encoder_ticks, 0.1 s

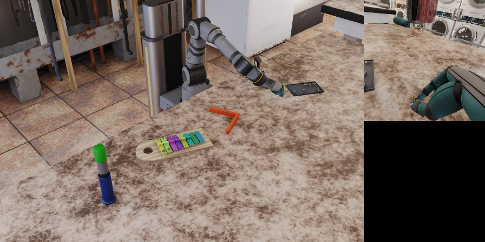R joints 18 6 9 101 50 54 -33, 504 75 74, -11 55 -83, 98 20 1, 1, tips 13 29 104, 13 48 105, 5 37 61. Torso joints 261. Base. Camera 1349 -1155 967, -63 52 -58, 65 76 -3
2253,2113,2153,3198,2614,2664,1673,1,13,29,104,13,48,105,5,37,61,261,0,0,2048

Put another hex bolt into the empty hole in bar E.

2290,2086,2117,3220,2606,2671,1660,0,13,30,104,14,47,105,5,37,61,261,0,0,2048
